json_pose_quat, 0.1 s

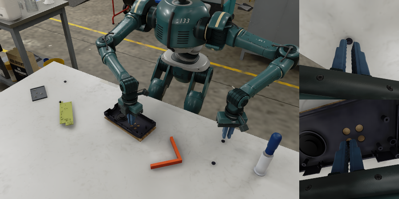R 520 6 39, 0 0 -100, 18 98 0, 5. L 396 416 55, 0 0 -100, 50 -87 0, 11. Base. Camera 1179 497 854, -66 -39 -64, -51 86 0
{"right": {"position": [0.520, 0.006, 0.039], "rotation": [0.000, -0.092, -0.996, -0.001], "gripper": 0.005}, "left": {"position": [0.396, 0.416, 0.055], "rotation": [0.002, 0.966, 0.258, -0.001], "gripper": 0.011}, "base": [0.000, 0.000, 0.000]}

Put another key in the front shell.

{"right": {"position": [0.520, 0.006, 0.037], "gripper": 0.000}, "left": {"position": [0.395, 0.415, 0.052]}}
